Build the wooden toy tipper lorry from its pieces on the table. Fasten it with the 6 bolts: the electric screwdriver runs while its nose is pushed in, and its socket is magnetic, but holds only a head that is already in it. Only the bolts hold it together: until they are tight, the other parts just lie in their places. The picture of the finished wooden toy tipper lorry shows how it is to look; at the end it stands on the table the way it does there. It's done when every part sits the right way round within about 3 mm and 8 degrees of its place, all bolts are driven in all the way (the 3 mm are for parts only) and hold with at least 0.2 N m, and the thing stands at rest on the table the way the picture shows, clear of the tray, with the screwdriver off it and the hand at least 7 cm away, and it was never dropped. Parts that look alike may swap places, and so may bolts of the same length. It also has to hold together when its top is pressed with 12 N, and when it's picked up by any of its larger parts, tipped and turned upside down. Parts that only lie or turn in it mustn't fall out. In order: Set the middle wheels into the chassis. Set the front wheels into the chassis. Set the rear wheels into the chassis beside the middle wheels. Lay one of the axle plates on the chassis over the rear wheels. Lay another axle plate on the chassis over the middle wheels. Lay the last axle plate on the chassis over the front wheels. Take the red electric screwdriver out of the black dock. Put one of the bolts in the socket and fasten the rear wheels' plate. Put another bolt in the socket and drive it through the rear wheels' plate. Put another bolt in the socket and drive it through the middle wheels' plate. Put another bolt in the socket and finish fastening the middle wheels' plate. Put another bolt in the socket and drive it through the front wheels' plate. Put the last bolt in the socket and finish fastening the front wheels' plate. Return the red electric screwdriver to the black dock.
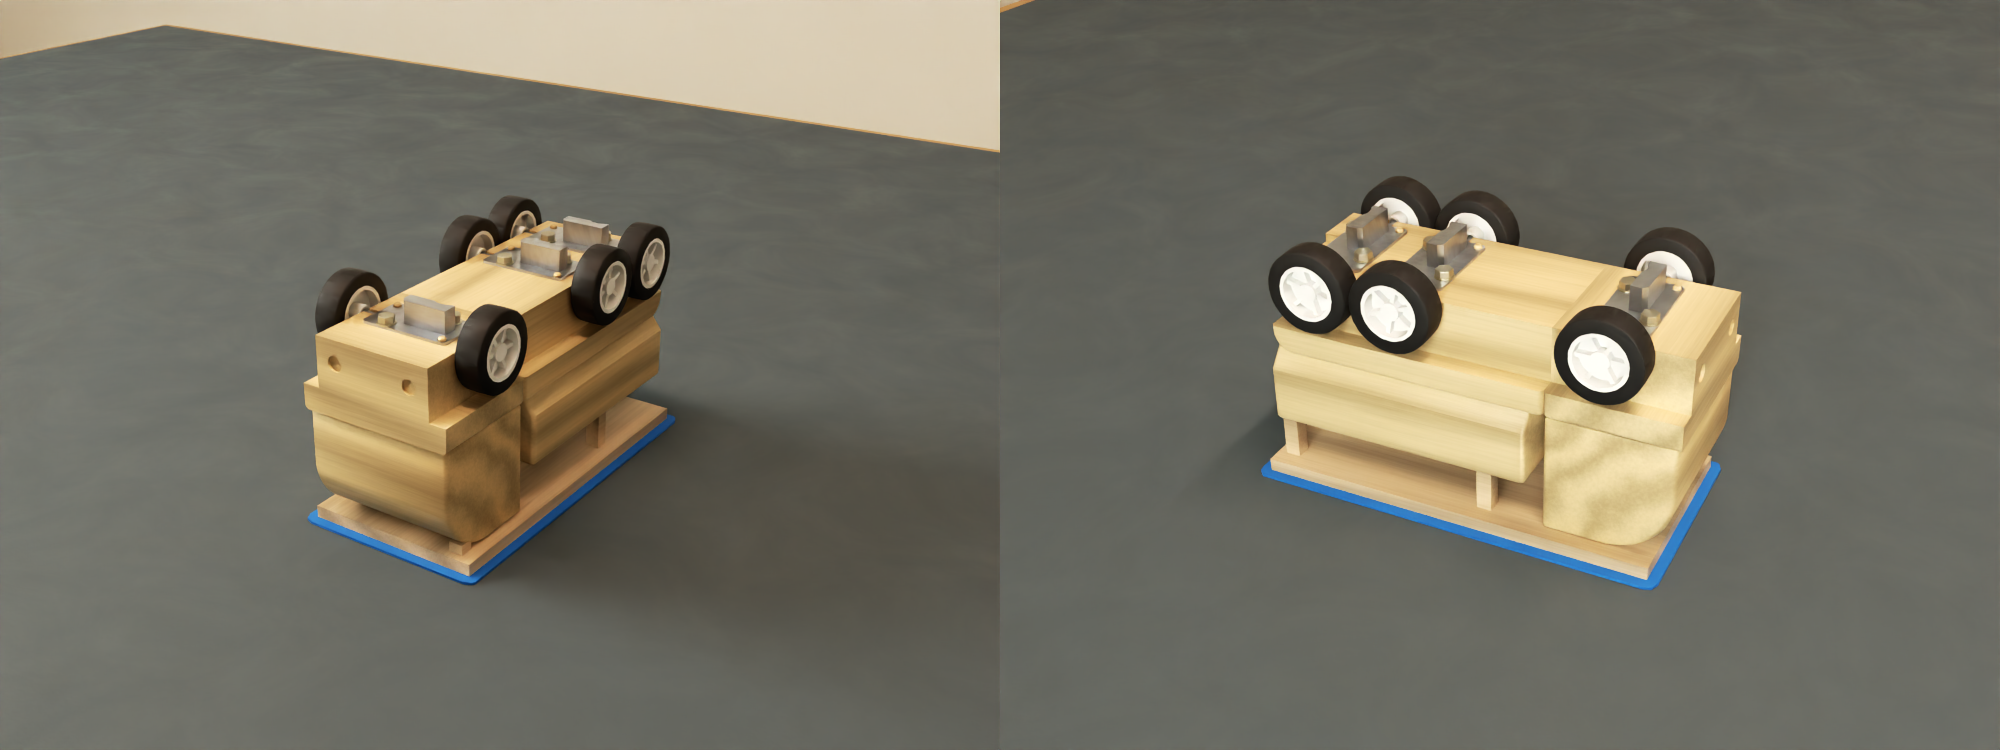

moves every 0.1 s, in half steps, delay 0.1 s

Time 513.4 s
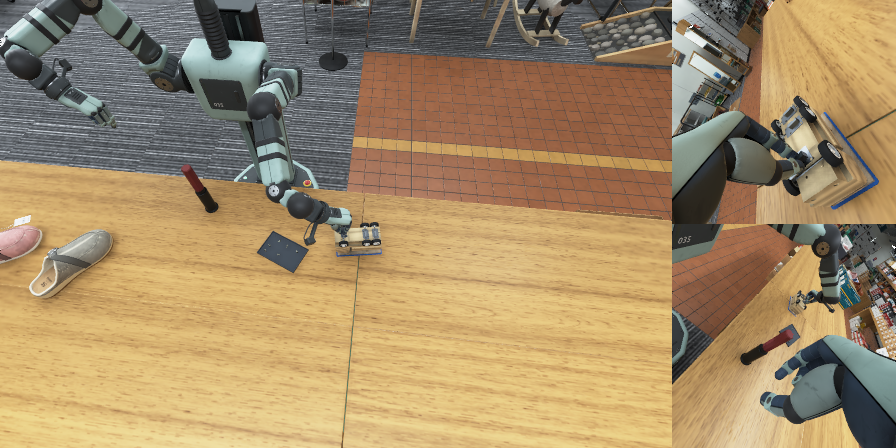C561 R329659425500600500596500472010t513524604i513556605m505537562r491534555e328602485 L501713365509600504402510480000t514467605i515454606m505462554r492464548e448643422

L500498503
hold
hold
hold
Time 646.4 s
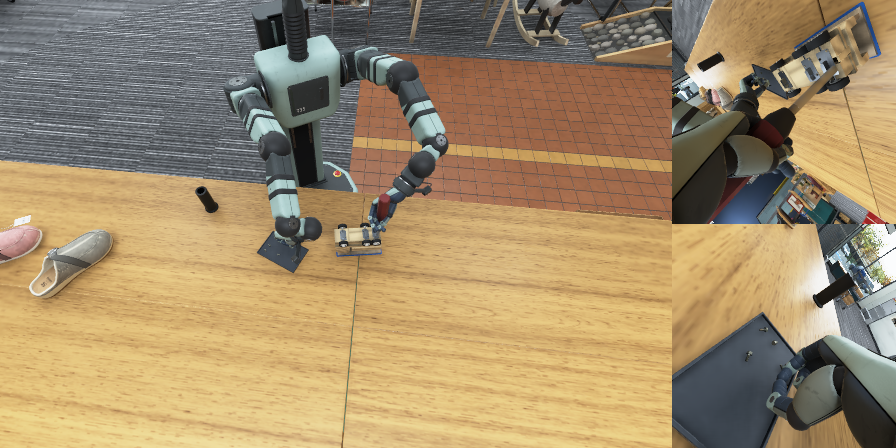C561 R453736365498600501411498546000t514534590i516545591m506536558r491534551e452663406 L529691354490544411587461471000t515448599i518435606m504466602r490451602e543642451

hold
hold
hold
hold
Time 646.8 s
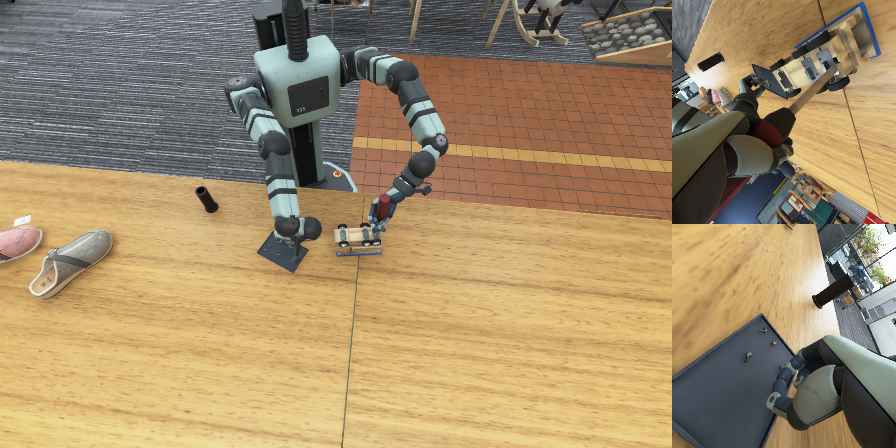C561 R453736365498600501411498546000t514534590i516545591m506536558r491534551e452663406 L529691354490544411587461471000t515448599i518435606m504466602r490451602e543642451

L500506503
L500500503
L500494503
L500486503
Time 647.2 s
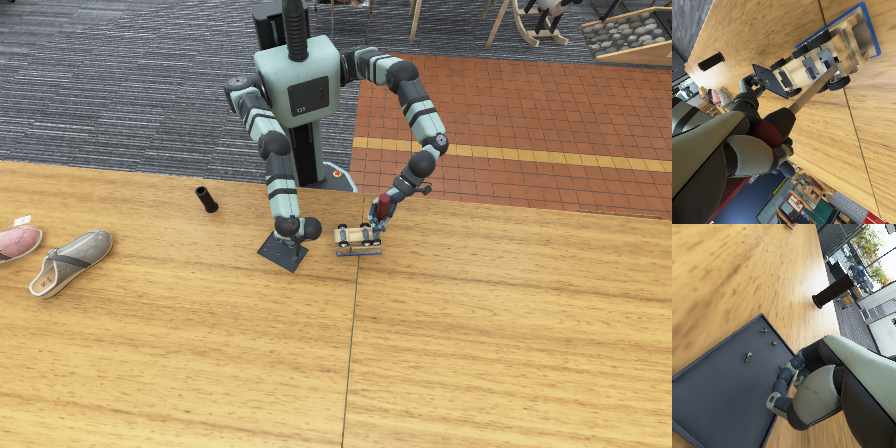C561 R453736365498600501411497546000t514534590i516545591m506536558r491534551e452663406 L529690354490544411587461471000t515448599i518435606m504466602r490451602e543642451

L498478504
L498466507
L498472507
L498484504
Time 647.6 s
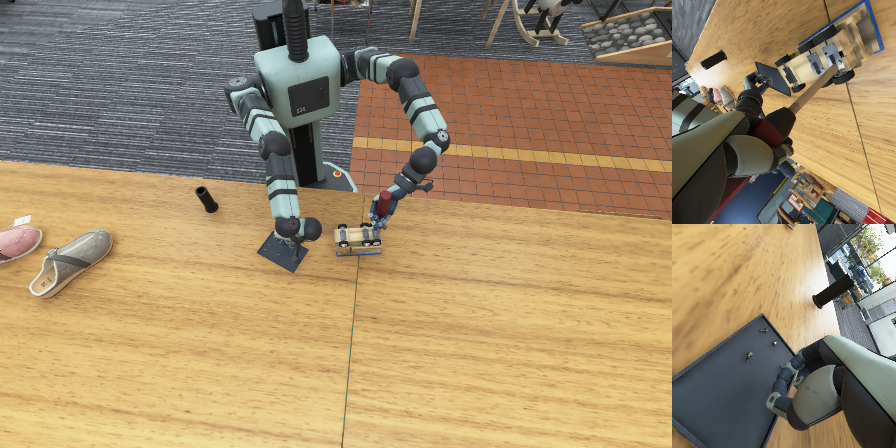C561 R453736364498600501411497546000t514534590i516545591m506536558r491534551e452663406 L529686354491544411587460471000t515447599i518435606m504466602r490451602e543640452

hold
Lt502472477
R498498504
hold
Lt503473478
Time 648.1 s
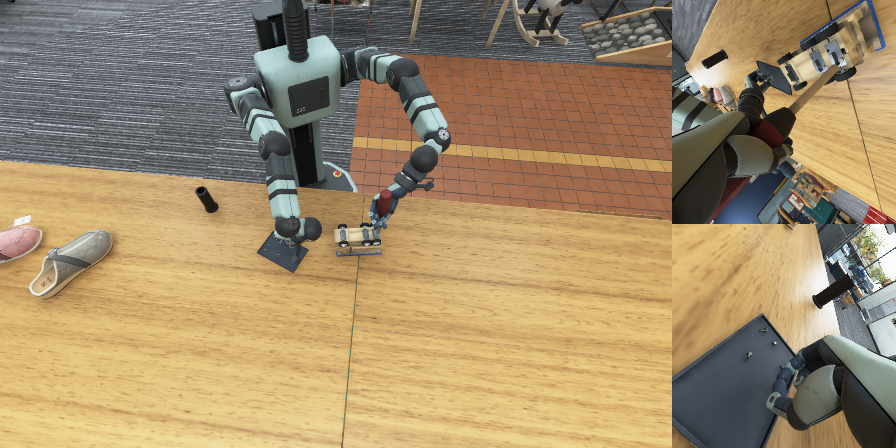C561 R453736364498600501411497546000t514534590i516545591m506536558r491534551e452663406 L529685354490544411587460471000t515447599i518435606m504466602r490451602e543640452

hold
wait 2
Rt501501499
hold
hold
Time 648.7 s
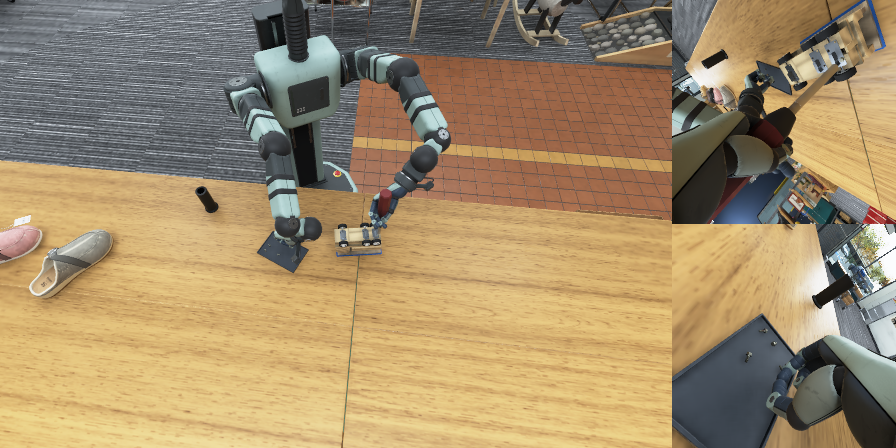C561 R453736364498600501411497546000t515534590i516545591m506536558r491534551e452663406 L529685354490544411587460471000t515447598i518435606m504466602r490451602e543640452

Ri500498499
hold
hold
hold
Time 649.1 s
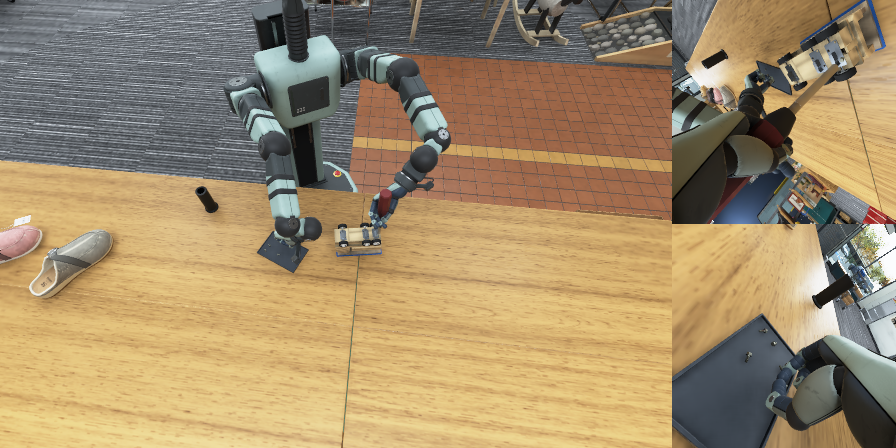C561 R453736364498600501411497546000t515534590i516545591m506536558r491534551e452663406 L529685354490544411587460471000t515447599i518435606m504466602r490451602e543640452

Lt502473479
hold
hold
Lt502472478
hold
hold
Rt499501500
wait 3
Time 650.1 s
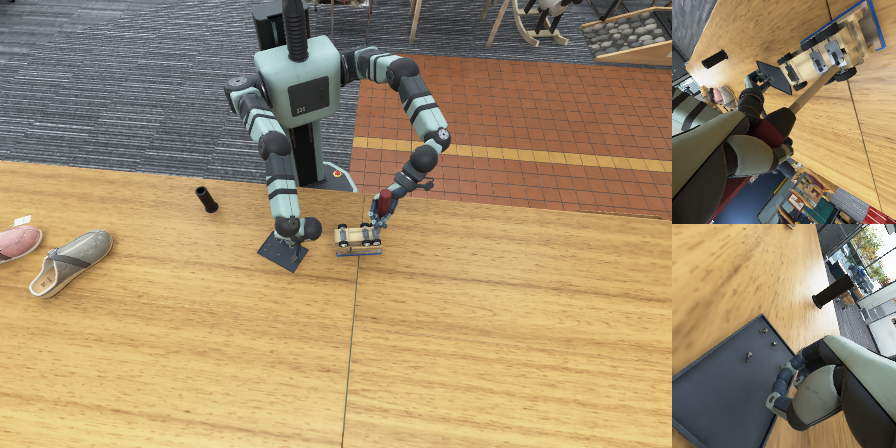C561 R453736364498600501411497546000t515534590i516545591m506536558r491534551e452663406 L529685354490544411587460471000t515448599i518435606m504466602r490451602e543640452

Rt500501499
hold
hold
hold
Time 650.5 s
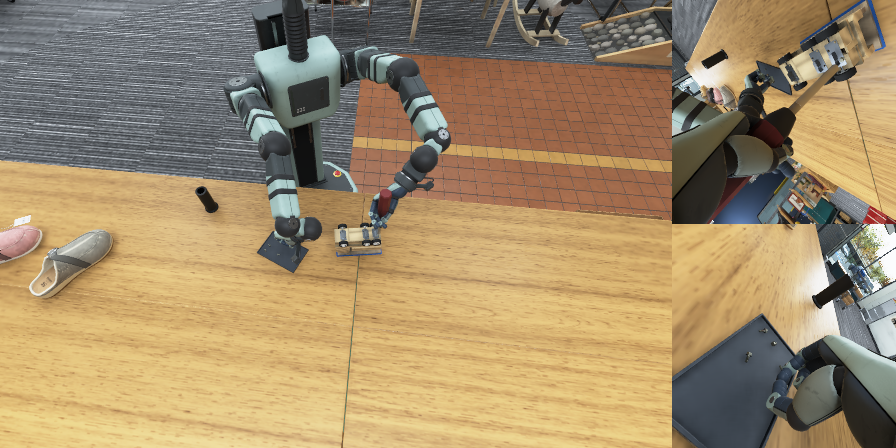C561 R453736364498600501411497546000t514534590i516545591m506536558r491534551e452663406 L529685354490544411587460471000t515448599i518435606m504466602r490451602e543640452

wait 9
Lt503472477
hold
hold
hold
Lt502473479
Rt501501500
hold
Lt503472478
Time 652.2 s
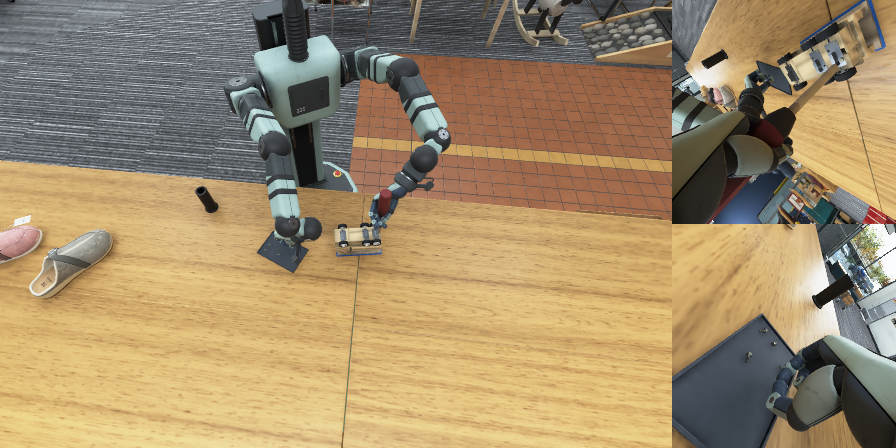C561 R453736364498600501411497546000t515534590i516545591m506536558r491534551e452663406 L529685354490544411587460471000t515447599i518435606m504466602r490451602e543640452

hold
R499496508499504498500 L497496505503500500500
R504484517499512496500 L489494506505498503500
R509474526499524493500 L481494508509498508500
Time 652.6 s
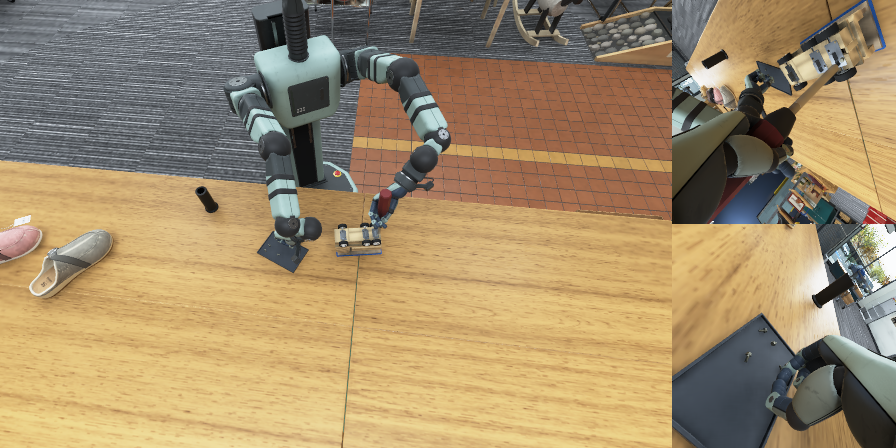C561 R454736365498600501412498548000t515534590i516545591m506536558r491534551e452662406 L529685354490545411587461471000t515448599i518435606m504466602r490451602e543640452

R516478539500538490500e494452508 L470496511513498510500
R519488549500550484500t500501500 L466500512517498512500t503472477
R524492555502554483500 L460502512523498515500
R523492554505554483500 L459504513525496515500
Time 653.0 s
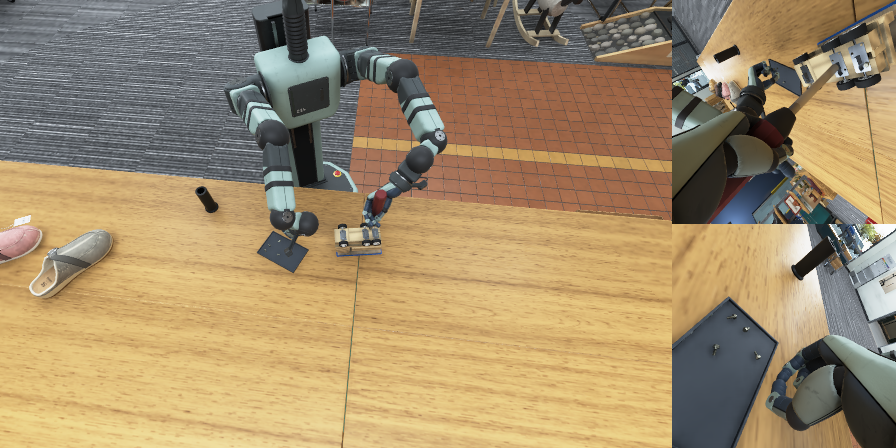C561 R457732372506600500428504569000t515534590i516545591m506536558r491534551e452652408 L523685355488552415590470469000t515447599i518435606m504466602r490451602e543641452

R523494554506554482500 L456508515525494515500
R522494552506554482500 L454508517523494515500t502473479
R523492554509552482500i500498499 L454510517523496515500
R523492554512552483500 L454510517525496515500
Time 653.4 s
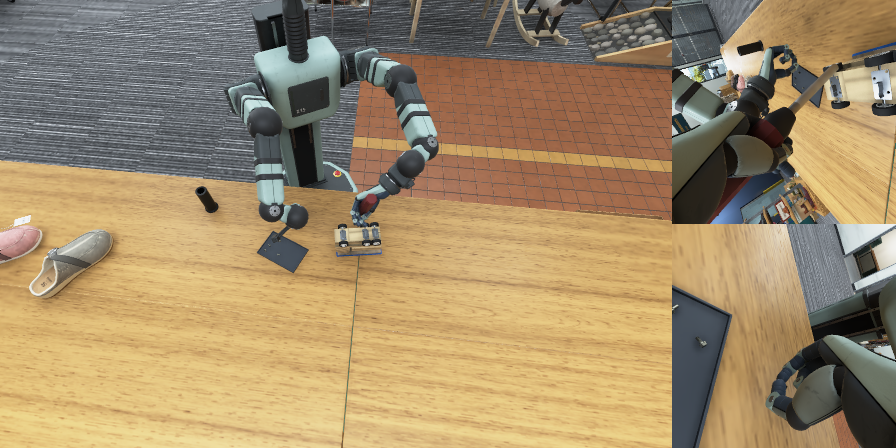C561 R463731382518598498462509592000t515534591i516545591m506536558r491534551e448643410 L514688358485565425594486469000t515447598i518435606m504466602r490451602e542643450

R522492552512552483500 L454512517525494515500t503472478
R522492552513552481500 L455514518524492514500
R522492552515550480500 L455514521523494512500t503472477
R523492551516548482500 L457512520522494511500
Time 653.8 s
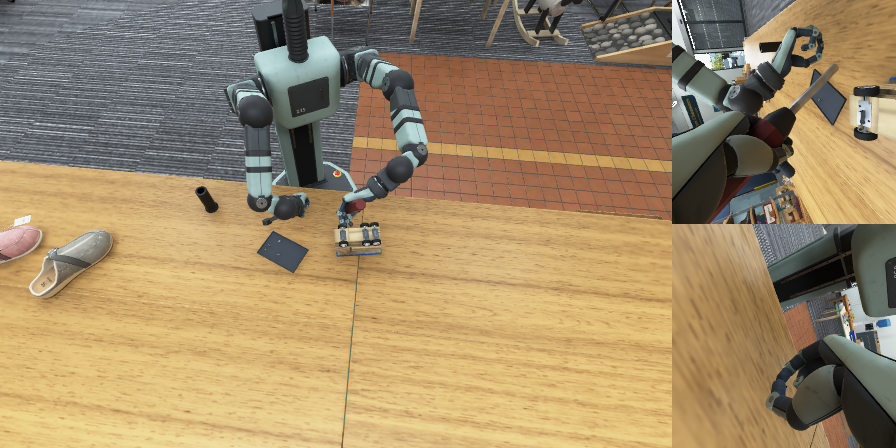C561 R468729393530595497501502600000t515534591i516545591m506536558r491534551e443636411 L505691360480575437596503472000t515448599i518435606m504466602r490451602e540646448

R525492549519550482500 L461512519522494511500
R526492551520550481500 L465512518519494510500
R523494551520548481500 L470510517516494507500t502473479
R524492545520544484500t499501499 L473508517513496507500
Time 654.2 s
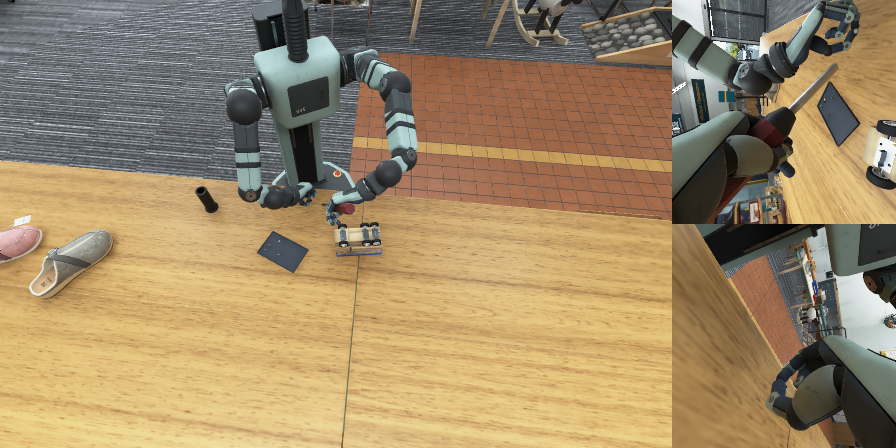C561 R474728404542591497537487592000t515534591i516545591m506536558r491534551e437632411 L496695364476582449596514478000t515447598i518435606m504466602r490451602e538647447

R526486525517534486500 L477508516512496506500
R525480503512522490500 L480508514512496506500t502472478
R523476484506510495500 L483504511509498505500
R519476476 L488504510507498502500
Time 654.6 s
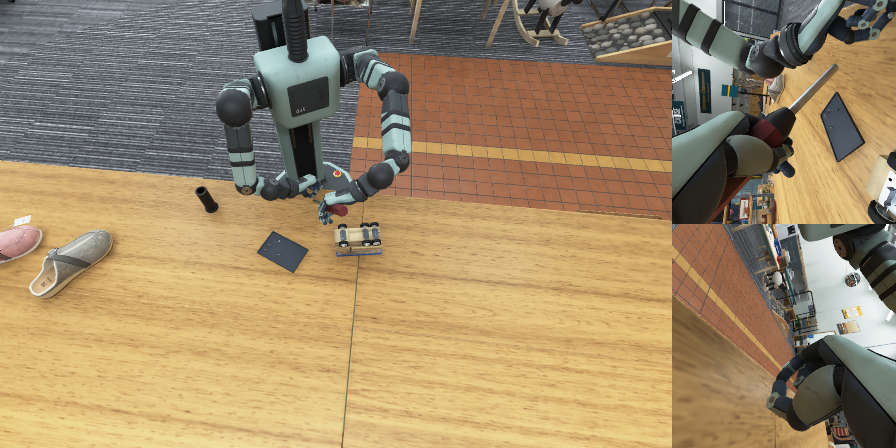C561 R479725409550587496557471577000t514534590i516545591m506536558r491534551e432632410 L490697367474586456596521483000t515448599i518435606m504466602r490451602e537647447

R510486487 Lm501508495
Lt503472477
hold
Lm501509495
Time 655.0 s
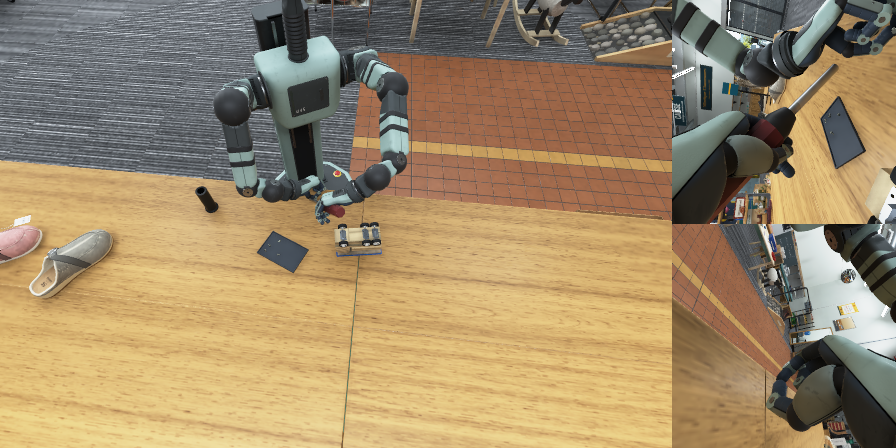C561 R482722406550586496557470576000t514534590i516545591m506536558r491534551e431631410 L489698367473587458596522484000t515447599i518435606m504466602r490451602e537647447

hold
Lt502473479
hold
Lm501508496
R501498502 Lt503472478
Lm501508495
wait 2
Lm501508495
hold
Lt503472477
Lm501508496
hold
Rt501501500 Lt502473478
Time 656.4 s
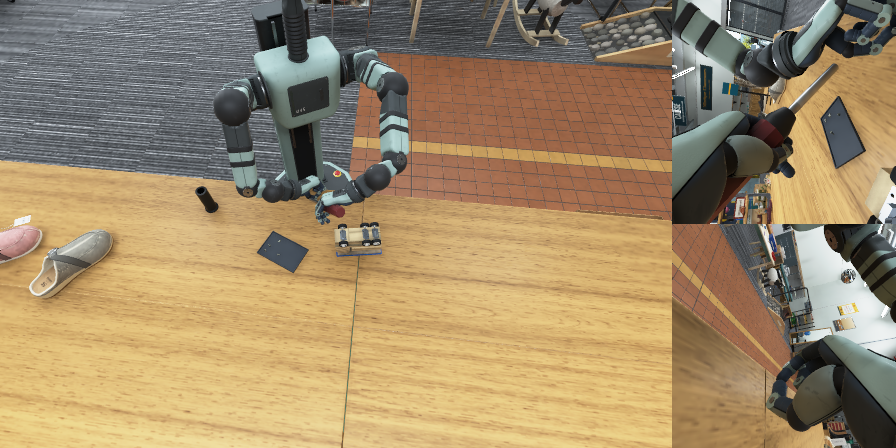C561 R482722405550586496557470576000t514534590i516545591m506536558r491534551e431631410 L489698367473587458596522484000t515447598i518435606m504466602r490451602e537647447

Lm501509495
hold
hold
Lm501508495
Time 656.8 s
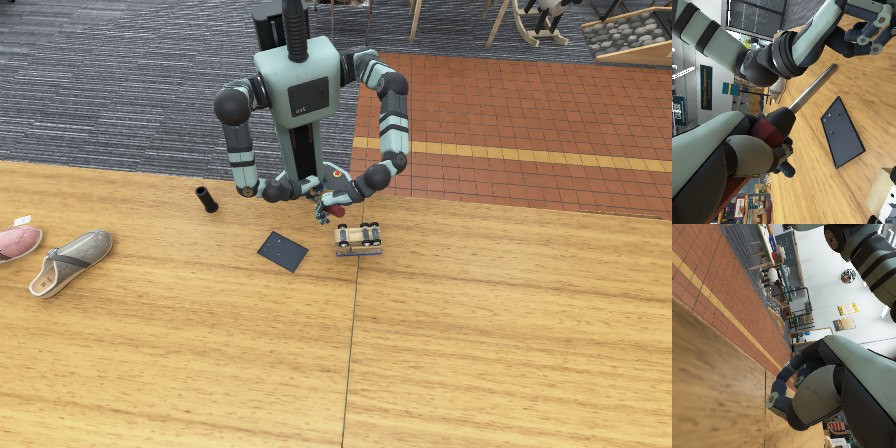C561 R482722405550586496557470576000t515533591i516544591m506536558r491534551e431631410 L489698367473587458596522484000t515447598i518435606m504466602r490451602e537647447

hold
Lt502473479
Rt500502499 Lm501508495
hold
Lt503472478i501508500m501507496
hold
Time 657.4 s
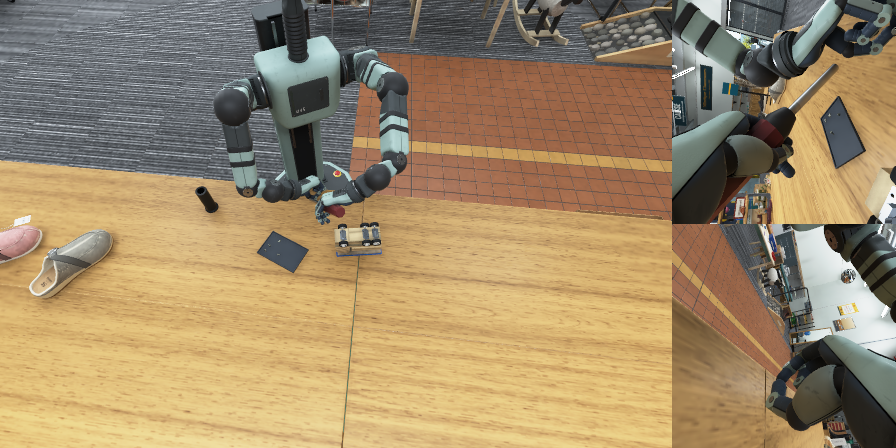C561 R482722405550586496557470576000t515534591i516545591m506536558r491534551e431631410 L489698367473587458596522484000t515448599i518435606m504466601r490451602e537647447

Lm501508496
hold
hold
Lm501509494
hold
hold
Lt503472477m501508496
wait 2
Lt502473478i499509499
Lm501509494
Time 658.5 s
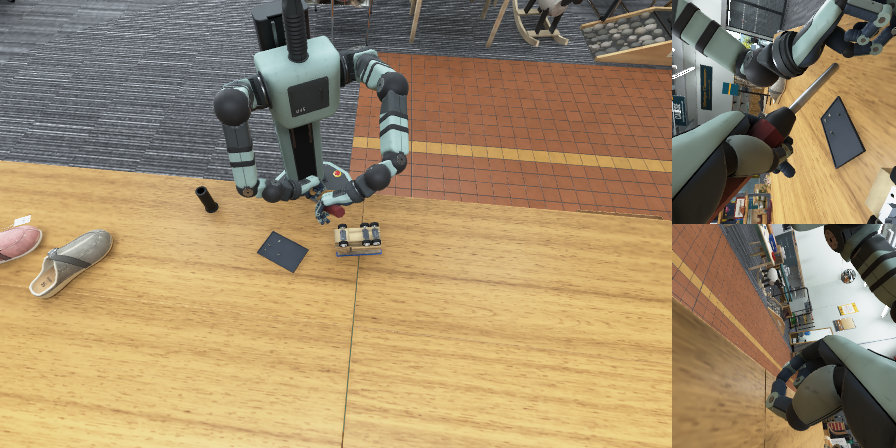C561 R482722405550586496557470576000t515534591i516545591m506536558r491534551e431631410 L489698367473587458596522484000t515447598i519434606m504466602r490451602e537647447

hold
Li500506500m501508495
Rt499502499 Lm501507497
hold
Li500507500m501507496
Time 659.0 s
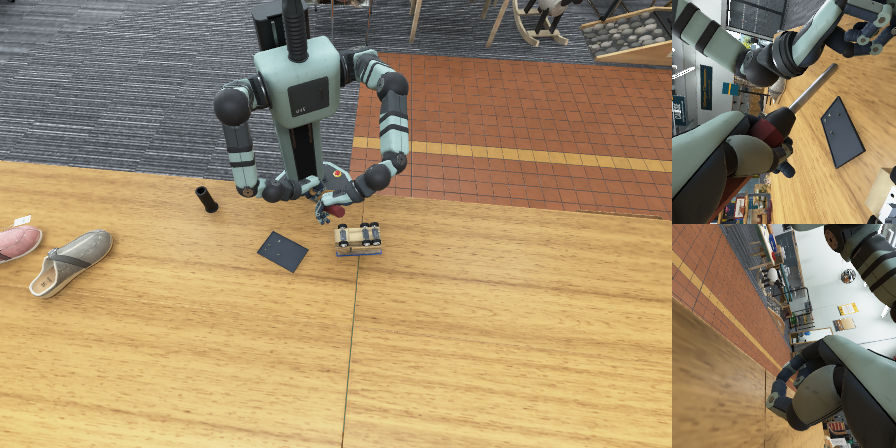C561 R482722405550586496557470576000t515534590i516545591m506536558r491534551e431631410 L489698367473587458596522484000t515447598i518435605m504466602r490451602e537647447

Li500508500m501509494
Lt502473479
hold
Lm501507496
R491490502 Lt503472478
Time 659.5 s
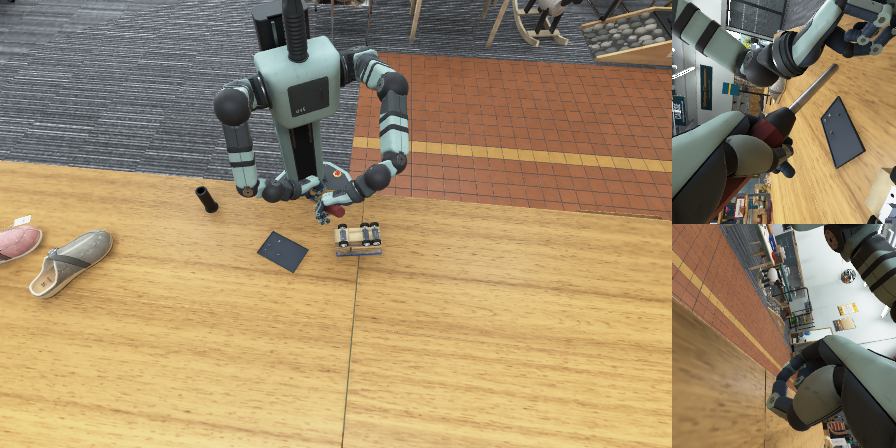C561 R482722405550586496557470576000t514534590i516545591m506536558r491534551e431631410 L489698367473587458596522484000t515448599i518434606m504467602r490451602e537647447

R476474496500502500500
R467468485 Lm501508496
R466470471501500502500
R471480464
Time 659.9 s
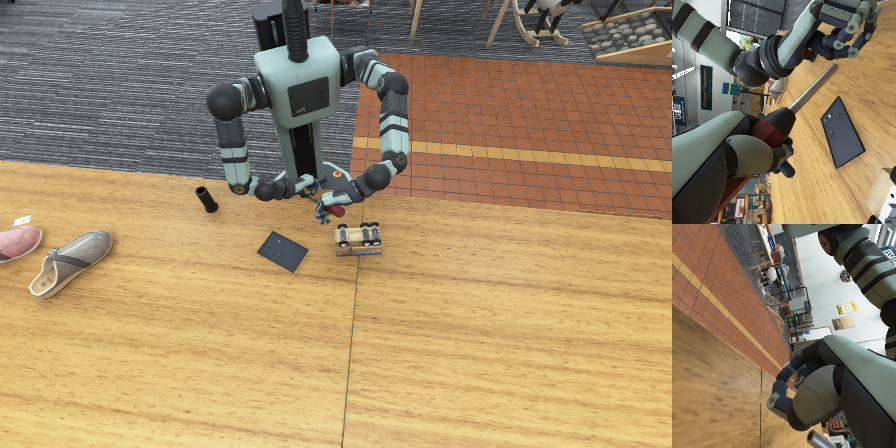C561 R477717403550586496558470576000t514534590i516545591m506536558r491534551e428628412 L489698367473587458596522484000t515448599i518434606m504466602r490451602e537647447

R479488465 Lm501508495
R488496476
Rt501501500
R501498502
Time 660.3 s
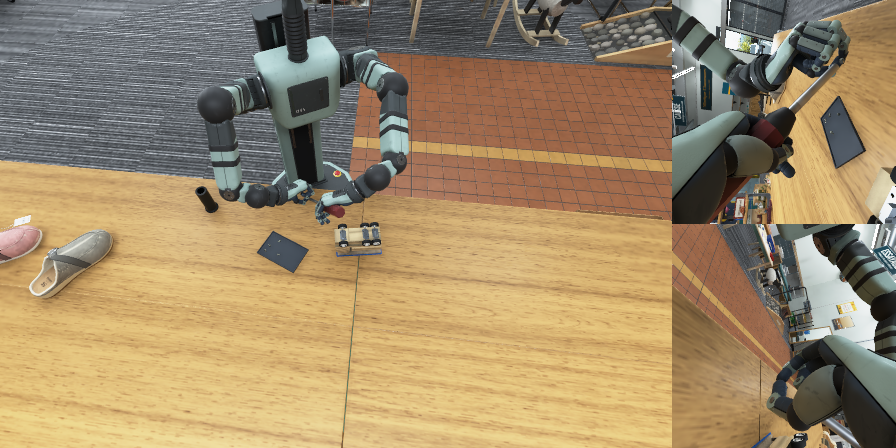C561 R473715396550587497558470576000t514534590i516545591m506536558r491534551e422629410 L489698367473587458596522484000t515448599i518434606m504466602r490451602e537647447

Lt503472477
Lm501507496
Rt500502499 Lm501508496
Lt502473478
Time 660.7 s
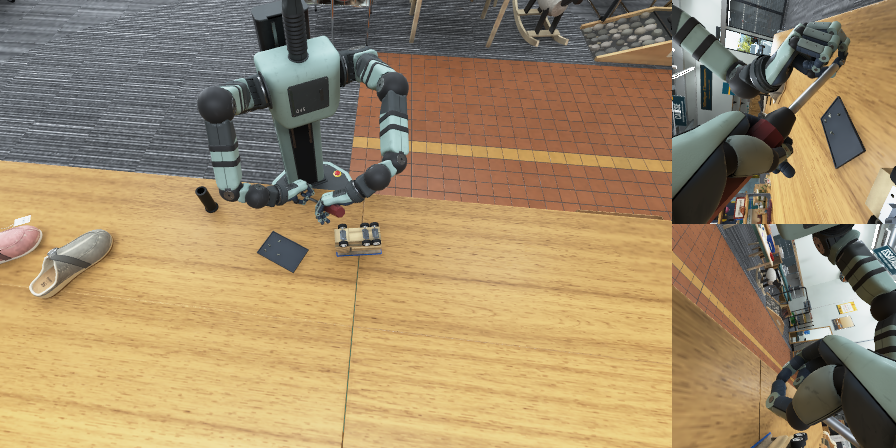C561 R473715396550587497558470576000t515533591i516545591m506536558r491534551e422630410 L489698367473587458596522484000t515447598i518434606m504466602r490451602e537647447

hold
Lm501509495
hold
Lt502473479m501508495
hold
hold
Lt503472478
Lm501507496
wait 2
Lm501508495
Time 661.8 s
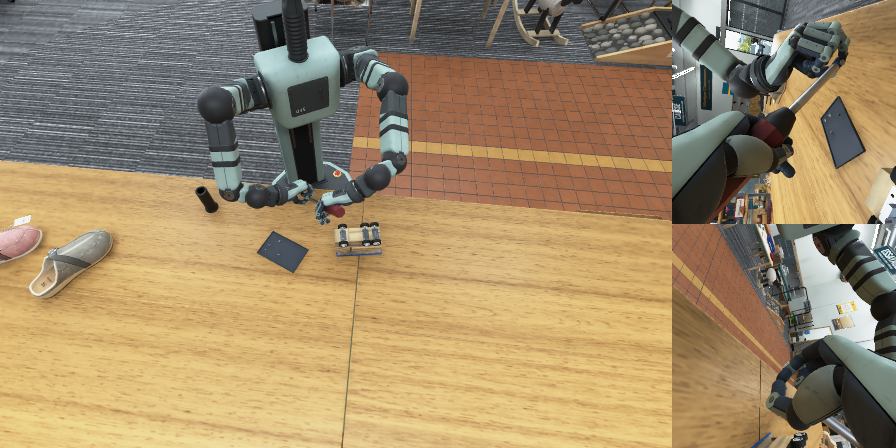C561 R473715396550587497558470576000t515534591i516545591m506536558r491534551e422630410 L489698367473587458596522484000t515448599i518434606m504466602r490451602e537647447

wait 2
Lm501507496
Lm501507497
hold
Lm501508496
Lm501509494
hold
Lm501508495
Lm501507497
Lm501506497
Lm501508496
Lm501509494
hold
Lm501508495
Lm501506497
Lt503472477
Lm501508496
hold
Lt502473479m501509495
hold
Lm501508495
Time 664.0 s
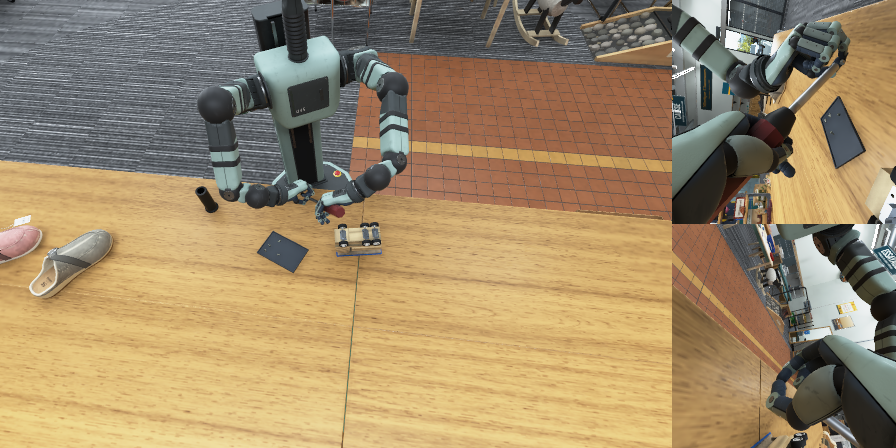C561 R473715396550587497558470576000t515534591i516545591m506536558r491534551e422630410 L489698367473587458596522484000t515447599i518434606m504466603r490451602e537647447

Lt503472478
Lm501507496
Lm501507496
Lm501508496
Lm501508495
hold
Lm501508495
Lm501507496
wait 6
Lt503472477
hold
R500498503500504500500
R501496502502508499500 Lt502473478
R501494502502514499500
R504494502500516497500
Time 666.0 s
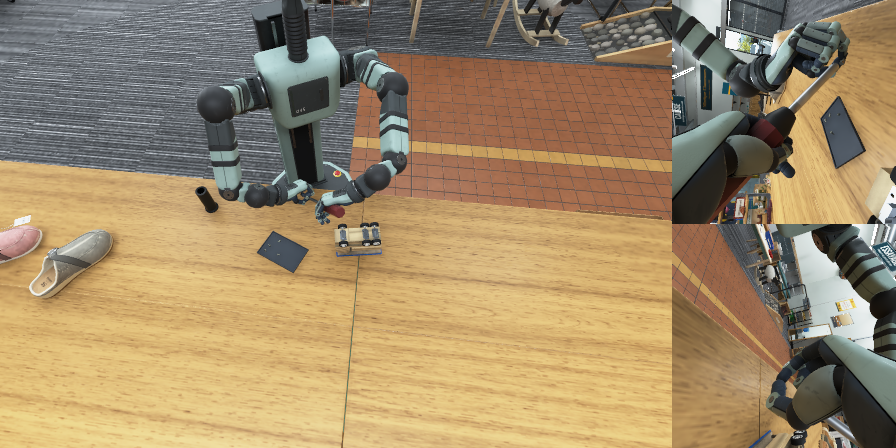C561 R473715396550587496560469574000t515534591i516545591m506536558r491534551e422629410 L489698367473587458596522484000t515446598i518434606m504466602r490451602e537647447

R504494502500516497500 Li500509499
R504496502502516499500
R501494502502518499500
R501492502500518497500 Li500506500
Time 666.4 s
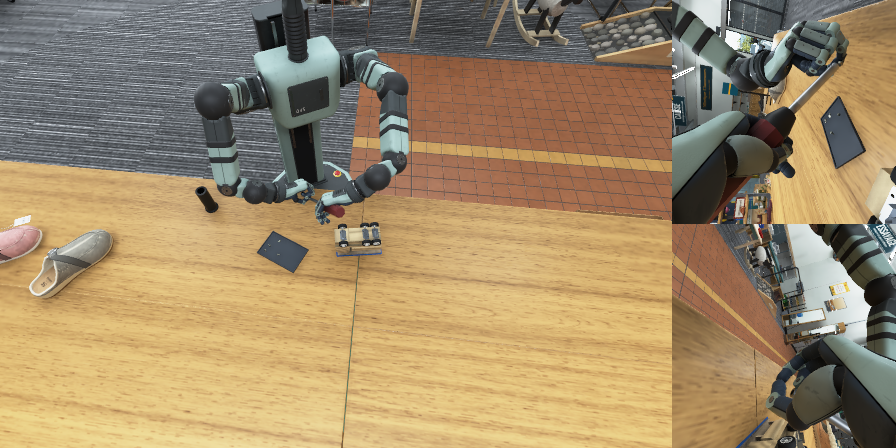C561 R474714396550586490568467566000t515534591i516545591m506536558r491534551e421627412 L489698367473587458596522484000t515446598i518436605m504466602r490451602e537647447

R501494502500516497500
R503494503500514497500
R503494500500512497500 Li500508500
R503494500
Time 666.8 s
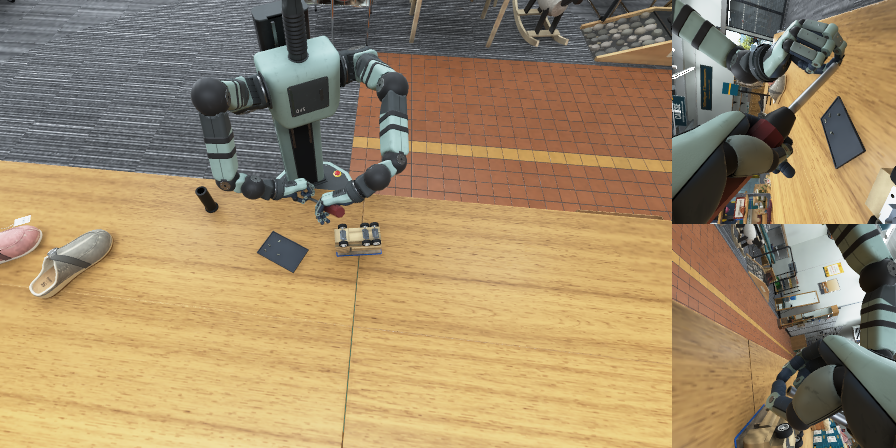C561 R474713395551585485575466557000t515534591i516545591m506536558r491534551e419625413 L489698367473587458596522484000t515446598i518435605m504466602r490451602e537647447

R503496500
R503496500500500500500
R504496502 Lt503473479
hold
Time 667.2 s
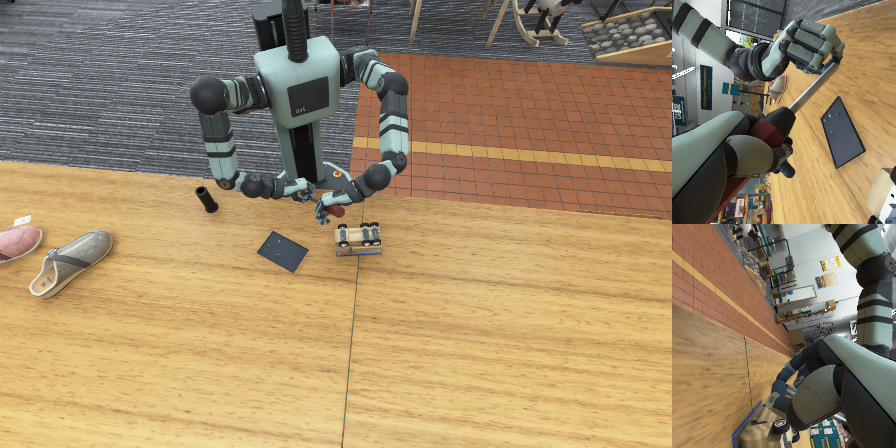C561 R475712394551585484576465554000t515534591i516545591m506536558r491534551e419625413 L489698367473587458596522484000t515446598i518434606m504466602r490451602e537647447

R504496505
Rt499502498
R503498503498496501500 Lm501507497
R503498503489486506500 Lt502472478
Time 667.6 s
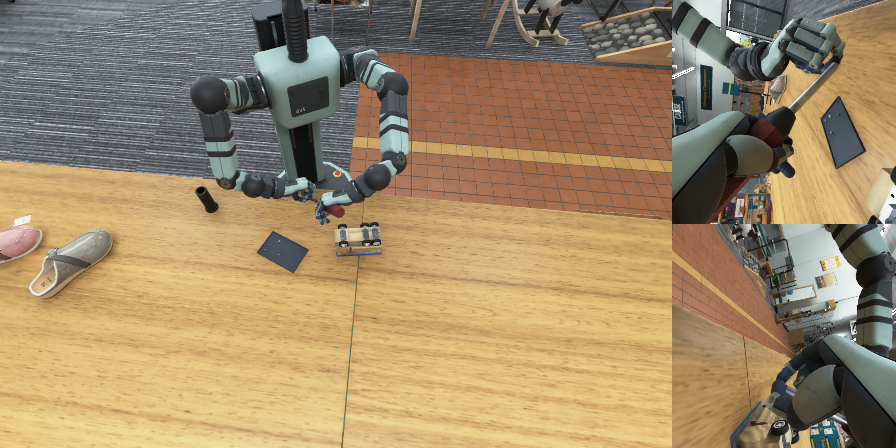C561 R475712395551585484576465554000t515533591i516545591m506536558r491534551e419625414 L489698367473587458596522484000t515447599i518434606m504466602r490451602e537647447

R500498503480478511500
R498498501477474513500 Lm501508495
R500498500482476512500
R500498500489486506500t501503499
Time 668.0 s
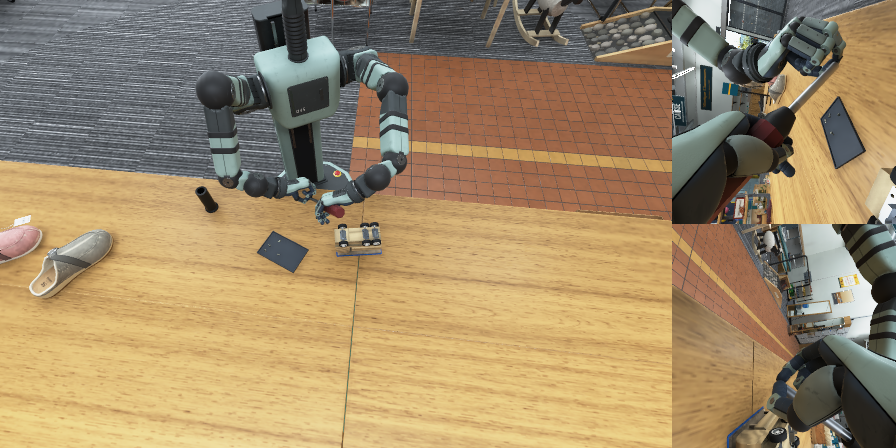C561 R475712394548586481569477568000t514533590i516545591m506536558r491534551e424623416 L489698367473587459596522484000t515447599i518434606m504465603r490451602e537647447

Lm501507496
R498498501
Rt500502499
R498502504 Lm501508496
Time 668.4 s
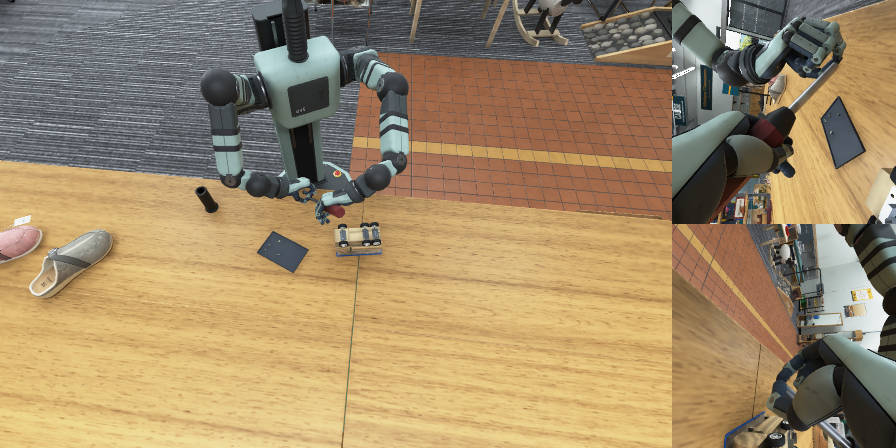C561 R475712394547586480565482573000t514534590i516545592m506536558r491534551e426622416 L489698367473587458596522484000t515447599i518434606m504466602r490451602e537647447

R496504508
R496506511 Lm501508495
R496506511 Lm501508495
R495506509t501502499
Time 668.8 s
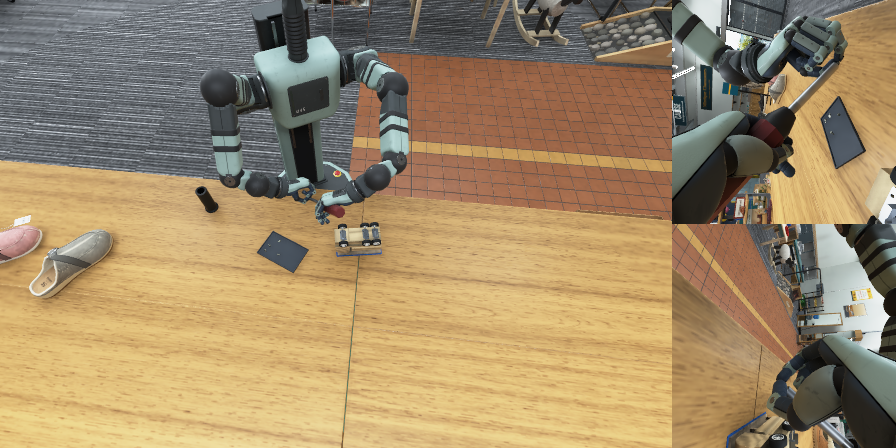C561 R474713395547586480566482573000t514534590i516544591m506536558r491534551e426622416 L489698367473587458596522484000t515447599i518434606m504466603r490451602e537647447

R495506509
hold
hold
hold
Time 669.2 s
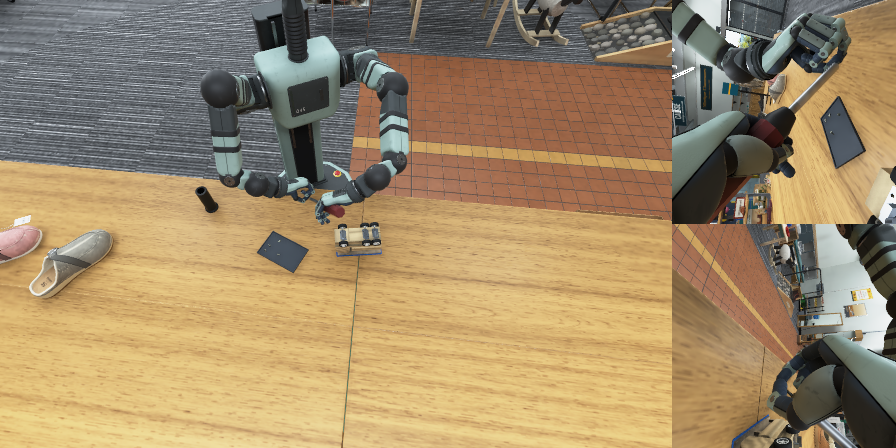C561 R473714396547586480566481573000t515535590i516544591m506536558r491534551e426623416 L489698367473587458596522484000t515447599i518434606m504466602r490451602e537647447

hold
hold
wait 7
Lm501507496
hold
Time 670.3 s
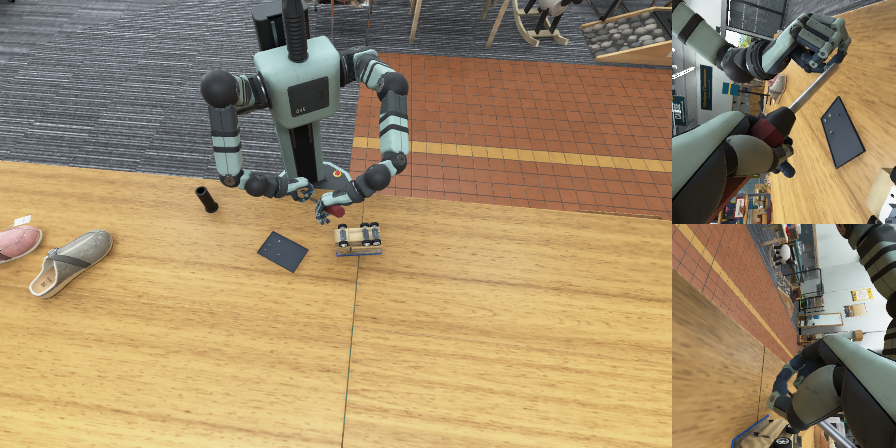C561 R473714396547586480566482573000t515535590i516544591m506536558r491534551e426623416 L489698367473587458596522484000t515447599i518434606m504466602r490451602e537647447

hold
Lm501508496
hold
hold
hold
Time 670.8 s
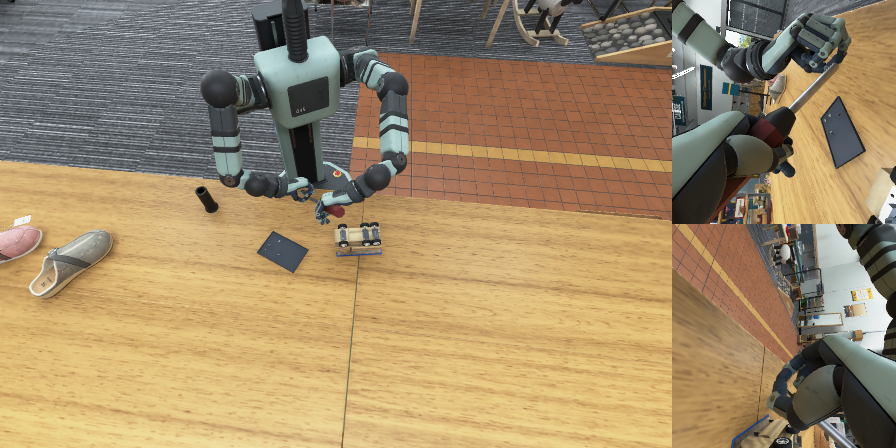C561 R473714396547586480566482573000t515535590i516544591m506536558r491534551e426623416 L489698367473587458596522484000t515447599i518434606m504466603r490451602e537647447

Lm501508495
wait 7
Lt503472477
hold
Lt503472478
Lm501508495
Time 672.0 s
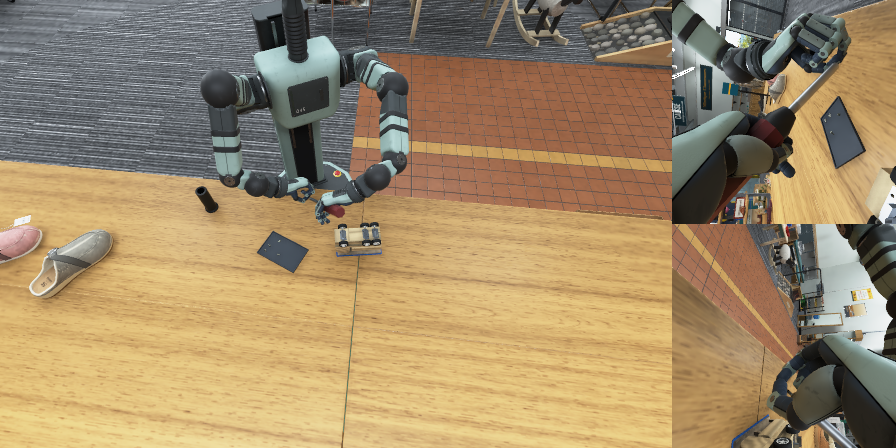C561 R473714396547586480566482573000t515535590i516544591m506536558r491534551e426623416 L489698367473587458596522484000t515447598i518434606m504466602r490451602e537647447

Lm501508496
hold
Lm501507496
hold
Lm501509495
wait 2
Lm501507496
hold
